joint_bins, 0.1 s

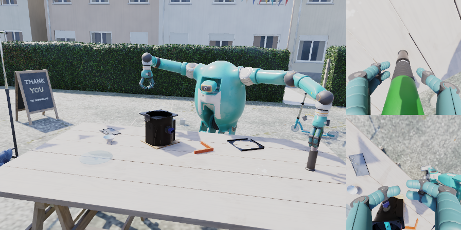R joints 67 90 -45 107 101 -98 -131, 396 -390 297, 0 0 -100, -97 23 0, 10, tips 0 -14 129, 12 13 131, -12 12 130. L joints 48 92 -66 43 -65 77 133, 313 757 151, -1 -1 -100, -99 13 1, 55, tips 0 37 146, 12 -36 147, -12 -36 147. Torso joints 488. Base. Camera 1679 917 587, -75 -61 -26, -64 77 3

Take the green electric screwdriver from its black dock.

128 128 128 128 128 128 128 20 128 128 128 128 128 128 128 128 128 128 127 128 127 128 128 128 113 128 128 128 128 128 128 128 128 128 128 128 128 128
